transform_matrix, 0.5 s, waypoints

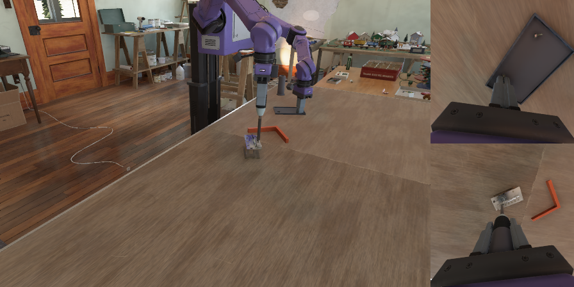R 523 -569 214, 0 0 -100, -36 93 0, 34. L 502 -57 15, 0 0 -100, -80 60 0, 2. Base. Camera 920 -1443 524, -50 74 -45, 83 55 0
right matrix: -0.933 -0.359 -0.001 0.523 -0.359 0.933 0.001 -0.569 0.001 0.002 -1.000 0.214; gripper: 0.034
left matrix: -0.598 -0.801 -0.003 0.502 -0.801 0.598 -0.004 -0.057 0.005 0.000 -1.000 0.015; gripper: 0.002
base: 0.000 0.000 0.000

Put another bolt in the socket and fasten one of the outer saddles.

right matrix: -0.932 -0.363 0.001 0.523 -0.363 0.932 0.006 -0.569 -0.003 0.005 -1.000 0.211; gripper: 0.001
left matrix: -0.598 -0.802 -0.002 0.502 -0.802 0.598 -0.004 -0.057 0.004 -0.001 -1.000 0.015; gripper: 0.000
base: 0.000 0.000 0.001
